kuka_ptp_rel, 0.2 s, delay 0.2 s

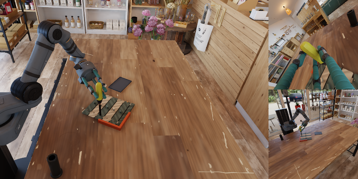R joints -27 -26 33 118 -98 107 -60, 541 83 168, 48 -84 -24, -87 -50 0, 45. Torso joints 585. Base. Camera 590 -722 802, 11 79 -60, 99 -9 6

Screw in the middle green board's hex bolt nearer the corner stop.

GRIP(29.9)
